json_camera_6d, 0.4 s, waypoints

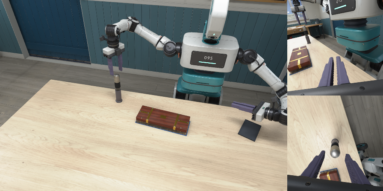R -172 -155 1313, 1 79 61, 67 -46 58, 62. L 526 53 1213, -70 -23 67, 69 -45 57, 9. Base. Camera 938, 0 -78 -62
{"right": {"position": [-0.172, -0.155, 1.313], "rotation": [-0.739, -0.405, 0.538, 0.674, -0.457, 0.581], "gripper": 0.062}, "left": {"position": [0.526, 0.053, 1.213], "rotation": [-0.178, -0.863, -0.473, 0.689, -0.453, 0.566], "gripper": 0.009}, "base": [0.000, 0.000, 0.000]}

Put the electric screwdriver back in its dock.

{"done": true}
